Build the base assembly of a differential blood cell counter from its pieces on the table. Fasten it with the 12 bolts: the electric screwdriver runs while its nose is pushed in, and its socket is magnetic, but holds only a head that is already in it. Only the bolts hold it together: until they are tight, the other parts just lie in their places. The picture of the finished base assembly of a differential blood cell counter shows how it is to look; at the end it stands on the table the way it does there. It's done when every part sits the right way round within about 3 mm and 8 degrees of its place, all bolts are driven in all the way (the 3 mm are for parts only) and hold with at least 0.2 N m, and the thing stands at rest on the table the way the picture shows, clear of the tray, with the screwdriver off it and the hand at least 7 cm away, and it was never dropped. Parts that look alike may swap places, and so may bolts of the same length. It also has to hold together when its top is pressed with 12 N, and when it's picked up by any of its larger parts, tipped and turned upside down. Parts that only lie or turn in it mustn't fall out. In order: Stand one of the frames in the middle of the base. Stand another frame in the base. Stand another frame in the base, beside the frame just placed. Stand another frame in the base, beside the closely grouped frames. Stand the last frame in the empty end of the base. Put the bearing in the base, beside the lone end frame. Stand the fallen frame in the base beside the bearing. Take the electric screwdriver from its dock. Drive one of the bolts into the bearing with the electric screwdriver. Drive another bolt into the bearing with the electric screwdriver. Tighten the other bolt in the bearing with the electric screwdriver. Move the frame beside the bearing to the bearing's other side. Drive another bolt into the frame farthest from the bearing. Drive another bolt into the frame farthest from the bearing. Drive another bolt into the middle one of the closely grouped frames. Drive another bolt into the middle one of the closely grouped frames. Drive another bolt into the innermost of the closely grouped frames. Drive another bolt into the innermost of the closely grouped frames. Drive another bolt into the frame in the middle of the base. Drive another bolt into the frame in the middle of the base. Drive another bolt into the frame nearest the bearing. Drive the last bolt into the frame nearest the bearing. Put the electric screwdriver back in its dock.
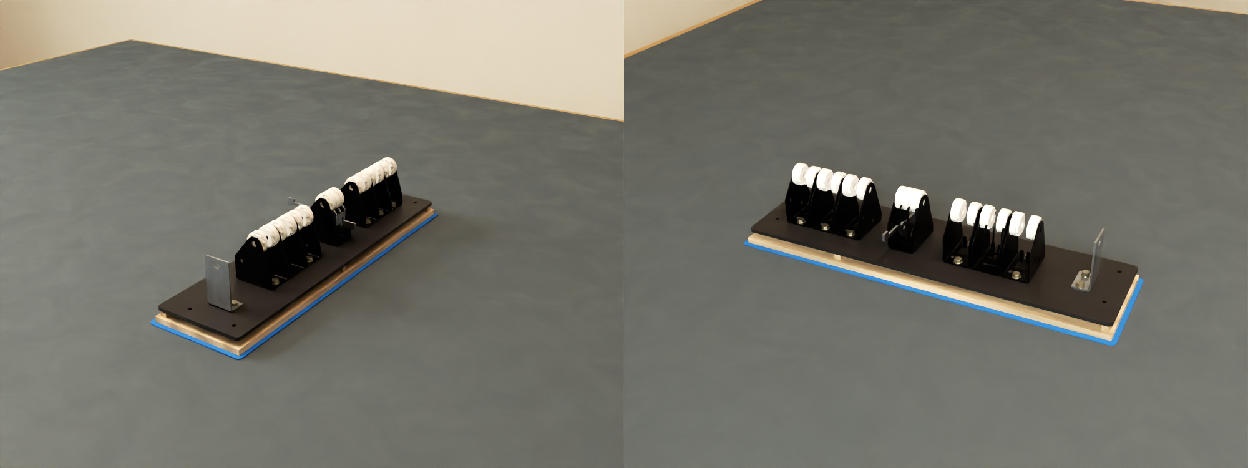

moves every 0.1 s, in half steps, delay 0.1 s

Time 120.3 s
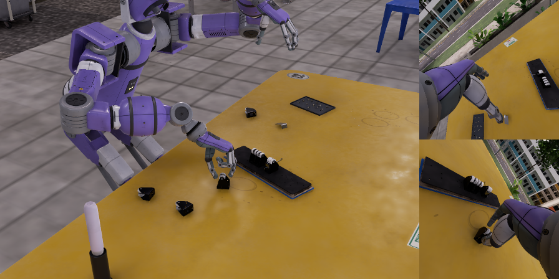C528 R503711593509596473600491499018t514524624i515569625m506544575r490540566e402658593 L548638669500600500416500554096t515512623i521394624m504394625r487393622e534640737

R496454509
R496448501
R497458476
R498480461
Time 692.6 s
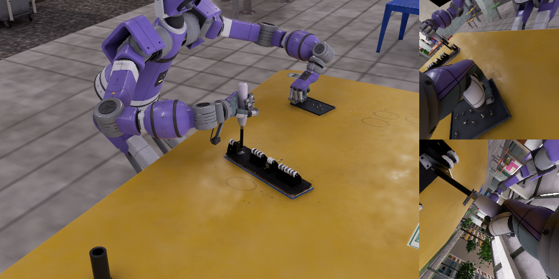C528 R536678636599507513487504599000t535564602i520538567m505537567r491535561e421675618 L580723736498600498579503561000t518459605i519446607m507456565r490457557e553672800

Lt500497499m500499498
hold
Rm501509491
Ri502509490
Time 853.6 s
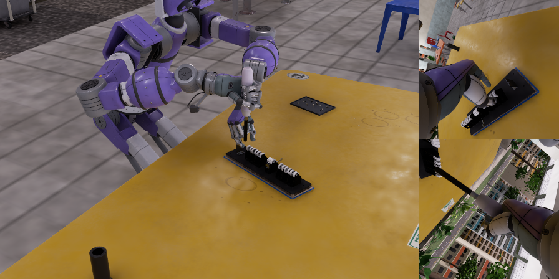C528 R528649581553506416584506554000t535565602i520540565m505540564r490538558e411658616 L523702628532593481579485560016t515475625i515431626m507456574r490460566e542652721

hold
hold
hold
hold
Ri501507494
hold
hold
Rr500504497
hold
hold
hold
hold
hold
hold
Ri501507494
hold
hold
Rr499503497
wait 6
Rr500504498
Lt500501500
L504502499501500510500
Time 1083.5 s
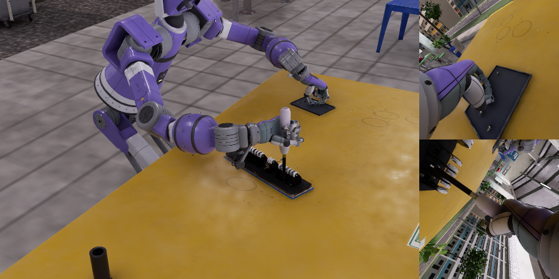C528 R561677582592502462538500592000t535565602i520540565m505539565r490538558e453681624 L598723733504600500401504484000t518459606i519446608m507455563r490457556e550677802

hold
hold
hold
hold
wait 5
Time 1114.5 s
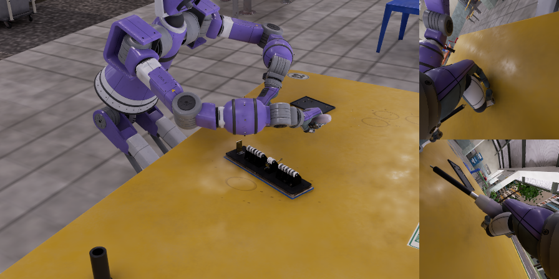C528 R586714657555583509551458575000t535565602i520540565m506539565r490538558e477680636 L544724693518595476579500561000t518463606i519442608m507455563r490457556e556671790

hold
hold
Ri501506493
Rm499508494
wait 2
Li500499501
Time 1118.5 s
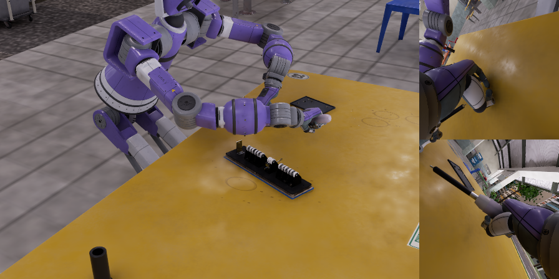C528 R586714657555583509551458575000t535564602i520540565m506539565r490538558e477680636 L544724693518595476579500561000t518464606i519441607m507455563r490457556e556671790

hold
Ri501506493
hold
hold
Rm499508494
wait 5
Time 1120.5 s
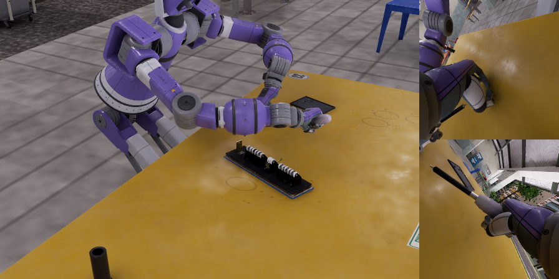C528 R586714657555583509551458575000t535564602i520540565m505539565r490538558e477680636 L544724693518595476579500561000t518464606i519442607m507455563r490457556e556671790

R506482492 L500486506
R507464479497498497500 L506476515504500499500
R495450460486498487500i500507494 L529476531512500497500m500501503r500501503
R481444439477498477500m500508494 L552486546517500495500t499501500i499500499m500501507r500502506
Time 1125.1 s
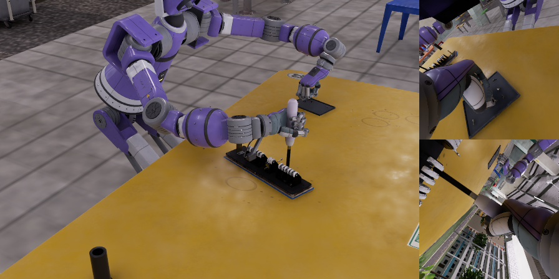C528 R568677597597505478522506597000t535564602i520540565m505539565r490538558e458678624 L589718734500600500587500549001t518465606i518441608m506456574r490460566e558663790

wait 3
Rm500508494
hold
hold
Rm501508495 L499500502500494500500t500501500i500499500
L496504507500478500500
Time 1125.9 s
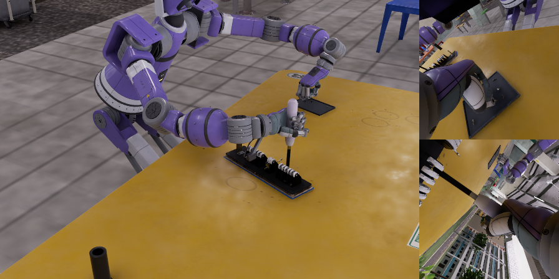C528 R568677597597505478522506597000t535564602i520540565m505539565r490538558e458678624 L589718734500600500586500551002t518465606i518441608m506456574r490460566e558663791

L494508516500462500500
L491510521500450500500e479496568
L491510519500450500500
L494514514500464500500
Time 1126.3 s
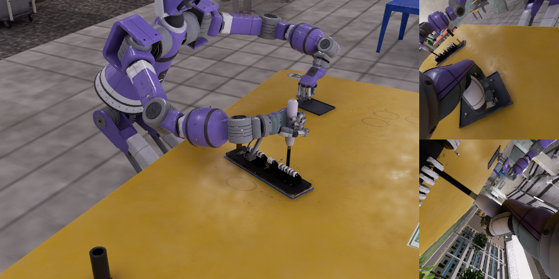C528 R568677597597505478522506597000t535564602i520540565m506539565r490538558e458679624 L587720738501600500566499575003t518466606i518440608m506456574r490460566e554663803

Rm499508494 L496518507498480501500
L499520502
L498514501
L501506502500500500500
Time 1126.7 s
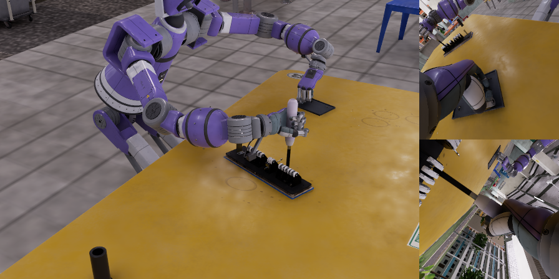C528 R568677597597505478522506597000t535564602i520540565m505539565r490538558e458678624 L587724738500600499559500580002t518466606i518440607m506456574r490460566e552664806

hold
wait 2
Li500499501
Rr500507495 Li499499501
Ri500507494
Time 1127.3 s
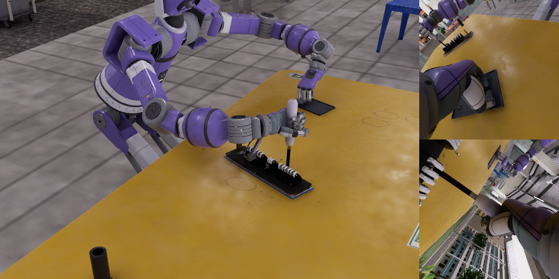C528 R568677597597505478522506597000t535564602i520540565m505539565r490538558e458679624 L587724739500600500559500581003t518466606i518440607m506456574r490460566e552664806

hold
hold
Rm501508494 Lt500499500i500501501
Lt500498500i500501500m500500499
Ri501506493 L499504502t500497499i500503499m500500497r500500497
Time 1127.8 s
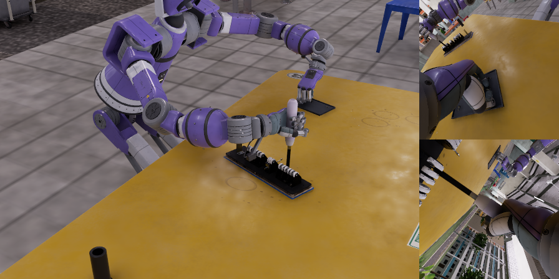C528 R568677597597505478522506597000t535565602i520540565m506539565r490538558e458679624 L587723739500600499559500581002t518466606i518440607m506456574r490460566e552664806

Rm500508494 Lt501496498i501504498
Lm500500497r500500497
Lt500498499m500500497r500500497
Lt500498500i500501500m500500497
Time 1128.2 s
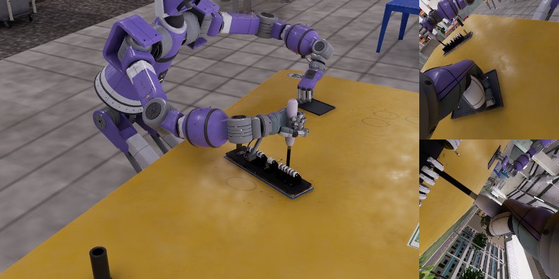C528 R568677597597505478522506597000t535565602i520540565m506539565r490538558e458679624 L587724739500600500559500580000t518462604i519444605m506456570r490460562e552664806

Lm500500497r500500497
Rr499507495 Li500500501m500500497r500499497
Rm499508494 Lt500499500i500502501m500500497
Li500501501m500500497r500499498
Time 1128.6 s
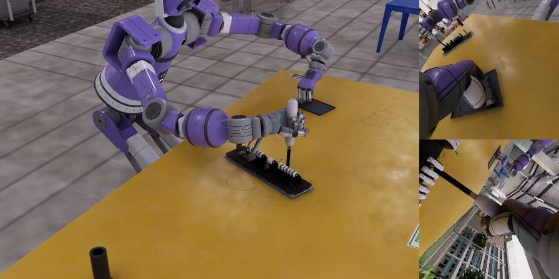C528 R568677597597505478522506597000t535565602i520540565m506539565r490538558e458678624 L587724739500600500559500580000t518460604i519445606m506456566r490459559e552664806

Lt500498500i500502500m500499498r500499498
Li500502500m500499498
Lr500499498
Lt500498499
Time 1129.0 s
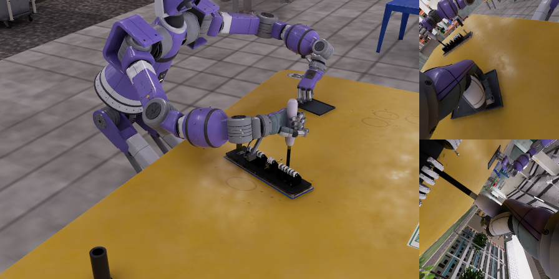C528 R568677597597505478522506597000t535565602i520540565m505539565r490538558e458678624 L587724739500600500559500580000t518459605i519446606m506455564r490458557e552664806

Lm500500499
Rm500508494 Lt500497499i501502499
hold
hold
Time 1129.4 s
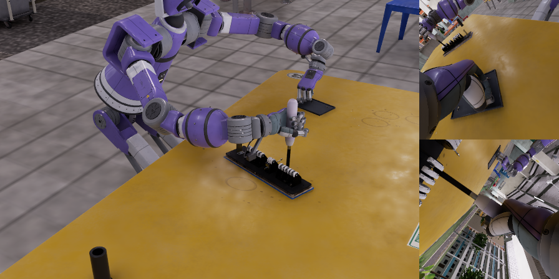C528 R568677597597505478522506597000t535565602i520540565m505539565r490538558e458679624 L587724739500600500559500580000t518459605i519446606m506455563r490457556e552664806

L500502500i500503499
hold
hold
Ri501506492
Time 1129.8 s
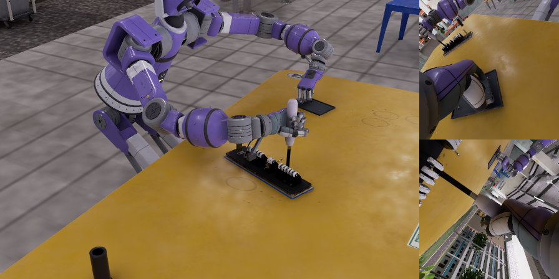C528 R568677597597505478522506597000t535565602i520540565m505539565r490538558e458679624 L587724739500600500559500580000t518459605i519446606m506455563r490457556e552664806

hold
hold
hold
hold
hold
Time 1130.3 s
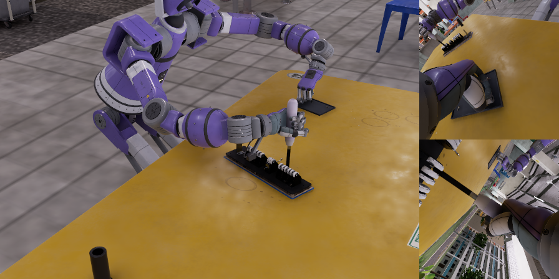C528 R568677597597505478522506597000t535564602i521540565m505539565r490538558e458679624 L587724739500600500559500580000t518459605i519446606m506455563r490457556e552664806

Rm501508494
Ri500506493
hold
hold
hold
Rm500508494
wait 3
Rm499508495
hold
hold
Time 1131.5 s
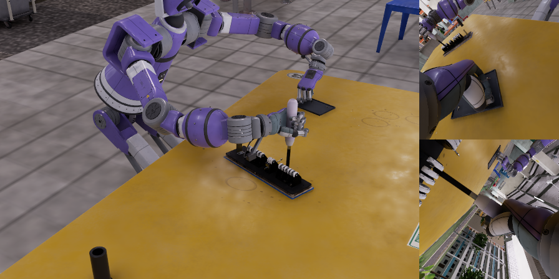C528 R568677597597505478522506597000t535564602i520540565m505539565r490538558e458679624 L587724739500600500559500580000t518459605i519446606m506455563r490457556e552664806

hold
Ri501506493m500508494
R498500499
R495504497
R495508497
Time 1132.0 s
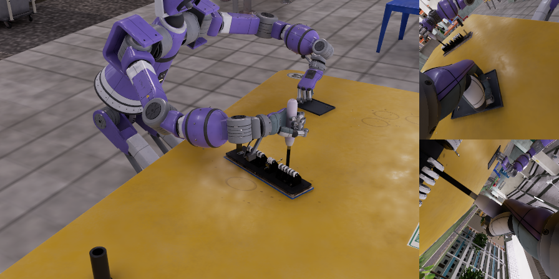C528 R568678596597505478522506597000t535564602i520540565m505539565r490538558e457679624 L587724739500600500559500580000t518459605i519446606m506455563r490457556e552664806

R495510497
R498510499
R498508499
R500506500
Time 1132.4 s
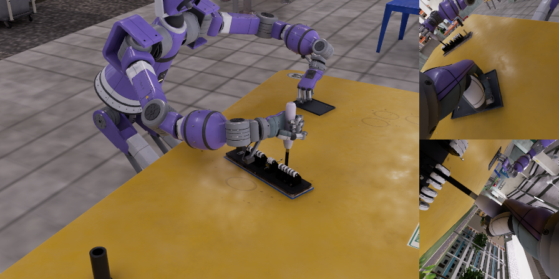C528 R567680596597505478522506597000t535564602i520540565m505539565r490538558e457680624 L587724739500600500559500580000t518459605i519446606m506455563r490457556e552664806

R499504498
R500504500
hold
R501504502i501507494
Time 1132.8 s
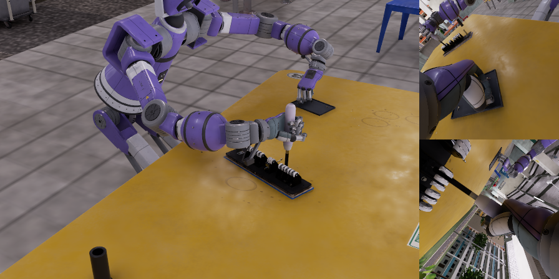C528 R567680596597505478522506597000t535564602i520540565m505539565r490538558e457680625 L587724739500600500559500580000t518459605i519446606m506455563r490457556e552664806

R500504500
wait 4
Rm501508494
hold
Ri500506493
hold
R502506499
R504510499m500508494
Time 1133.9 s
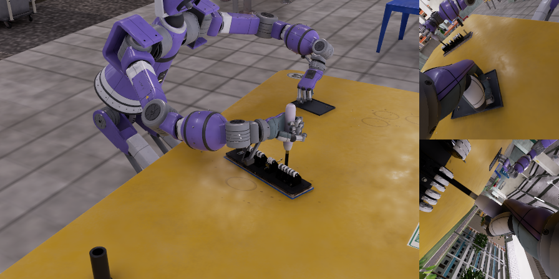C528 R567681596597506478522506597000t535565602i520540565m506539565r490538558e457680624 L587724739500600500559500580000t518459605i519446606m506455563r490457556e552664806

hold
hold
R500508500
Ri501506493
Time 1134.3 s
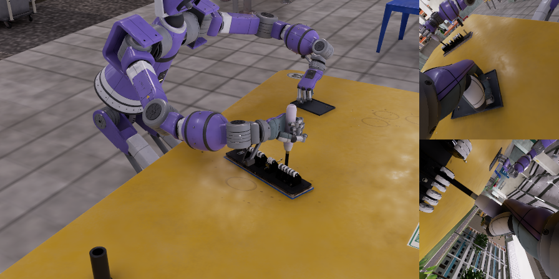C528 R567681596597507478522506597000t535565602i520540565m506539565r490538558e458679625 L587724739500600500559500580000t518459605i519446606m506455563r490457556e552664806

Rm499508494
hold
hold
hold
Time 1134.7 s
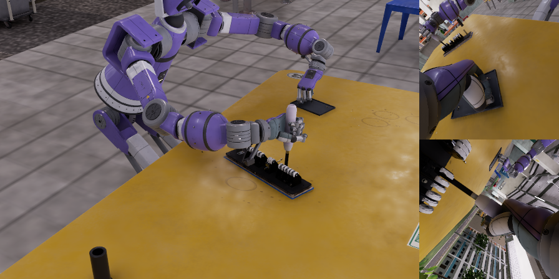C528 R568681596597507478522505597000t535565602i520540565m505539565r490538558e458680625 L587724739500600500559500580000t518459605i519446607m506455563r490457556e552664806

hold
hold
hold
hold
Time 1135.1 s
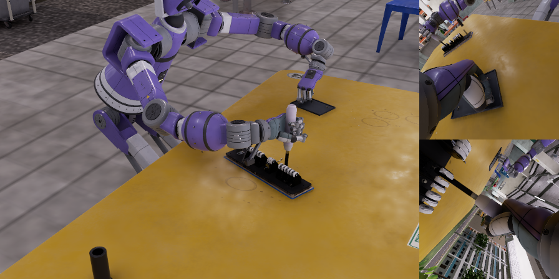C528 R568681596597507478522505597000t535565602i520540565m505539565r490538558e458680625 L587724739500600500559500580000t518459605i519446607m506455563r490457556e552664806

R501506496m501508494
R500506494
hold
R501506496
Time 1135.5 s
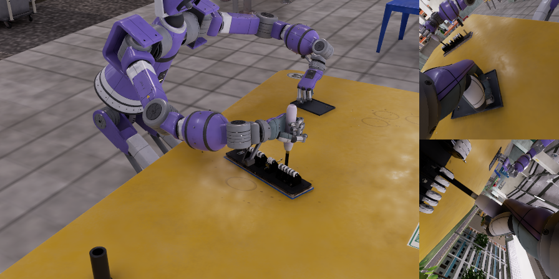C528 R568681596597507478522505597000t535565602i520540565m506539565r490537558e458679625 L587724739500600500559500580000t518459605i519446607m506455563r490457556e552664806

hold
hold
R499506498
R498506501
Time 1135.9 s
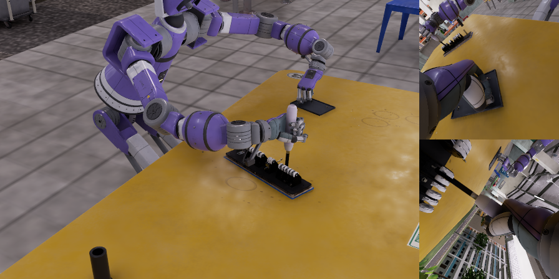C528 R568681595597507478522504597000t535565602i520540565m506539565r490537558e458679625 L587724739500600500559500580000t518459605i519446607m506455563r490457556e552664806

R498506499
R497506497m499508494
R498506494
R498506494
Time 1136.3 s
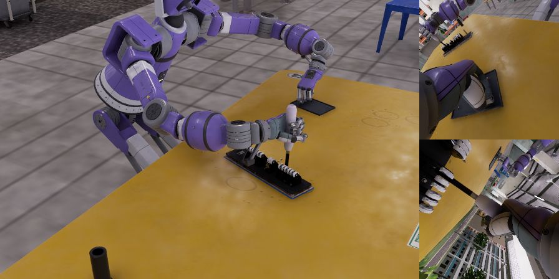C528 R567681595597507478522505597000t535565602i520540565m505539565r490537558e458679625 L587724739500600500559500580000t518459605i519446607m506455563r490457556e552664806

hold
R501506496
R503506497
hold
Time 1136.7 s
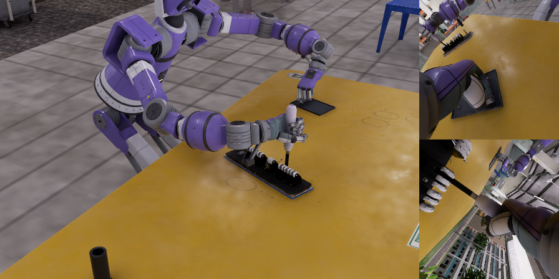C528 R568681595597507478522504597000t535565602i520540565m505539565r490537558e458679625 L587724739500600500559500580000t518459605i519446607m506455563r490457556e552664806

R502508499
R502506499
R502506501
Rm501508494
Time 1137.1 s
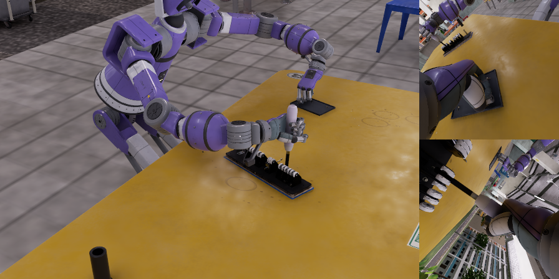C528 R568681595597507478522505597000t535565602i520540565m505539565r490538558e459679625 L587724739500600500559500580000t518459605i519446606m506455563r490457556e552664806

R500508500
R498506501
R496506501
hold
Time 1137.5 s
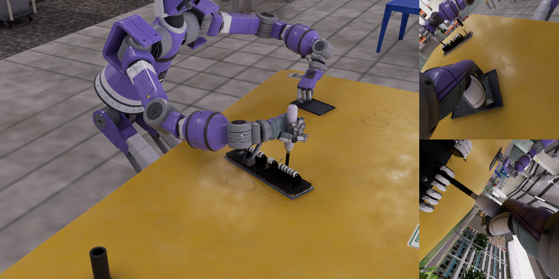C528 R568682596597507478522506597000t535565602i520540565m506539565r490537558e458679625 L587724739500600500559500580000t518459605i519446606m506455563r490457556e552664806

R498498501
R498496501
R498494501
hold
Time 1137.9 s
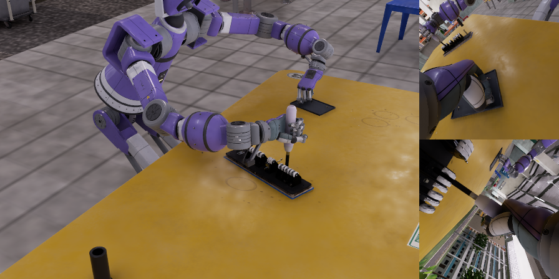C528 R567682596597506478522506597000t535565602i520540565m506539565r490537558e457680625 L587724739500600500559500580000t518459605i519446606m506455563r490457556e552664806

Rm499508495
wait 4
Rm500508494
R500502500
R500504500
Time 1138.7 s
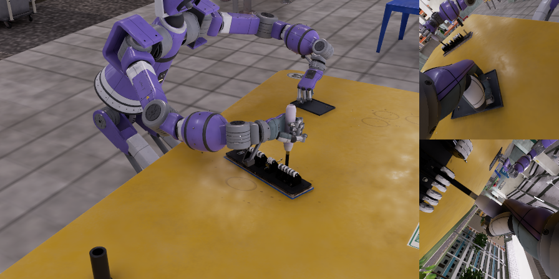C528 R567681596597505478522506597000t535564602i520540565m505539565r490538558e457680625 L587724739500600500559500580000t518459605i519446606m506455563r490457556e552664806

R502508499
R502510499
R502512499
R502514499
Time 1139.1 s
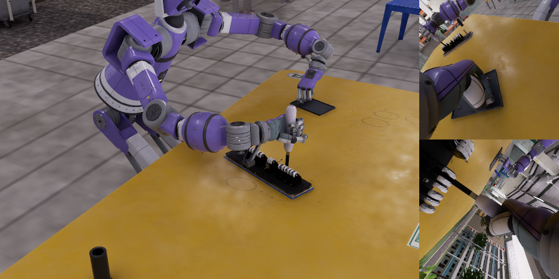C528 R568682596597506478522505597000t535565602i520540565m505539565r490538558e458680625 L587724739500600500559500580000t518459605i519446607m506455563r490457556e552664806

R502514499
R502514499
R500514500m501508494
R500514500
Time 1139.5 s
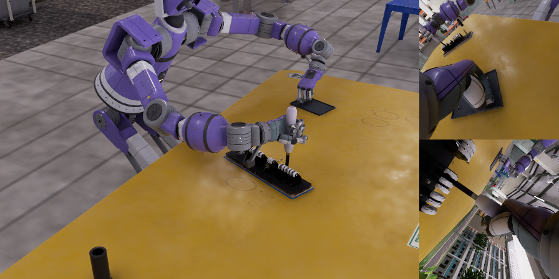C528 R568683596597506478522505597000t535565602i520540565m505539565r490538558e458680625 L587724739500600500559500580000t518459605i519446607m506455563r490457556e552664806

hold
hold
hold
hold
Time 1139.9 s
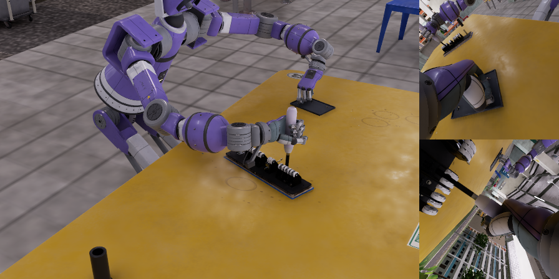C528 R568683596597507478522505597000t535565602i520540565m506539565r490538558e458680625 L587724739500600500559500580000t518459605i519446607m506455563r490457556e552664806

Rm500508494
hold
hold
hold
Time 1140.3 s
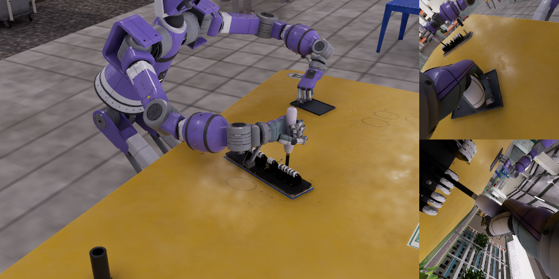C528 R568683596597507478522505597000t535565602i520540565m506539565r490538558e458680625 L587724739500600500559500580000t518459605i519446607m506455563r490457556e552664806

hold
hold
hold
hold
